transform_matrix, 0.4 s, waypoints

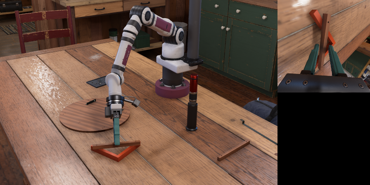R 477 327 794, 30 58 -76, 26 71 65, 28. Camera 964 1347 1509, -45 -79 -41, -86 50 -2
matrix: -0.919 0.259 0.297 0.477 0.389 0.714 0.582 0.327 -0.062 0.651 -0.757 0.794; gripper: 0.028

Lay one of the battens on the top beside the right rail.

matrix: -0.914 0.345 0.211 0.477 0.383 0.907 0.173 0.330 -0.132 0.239 -0.962 0.798
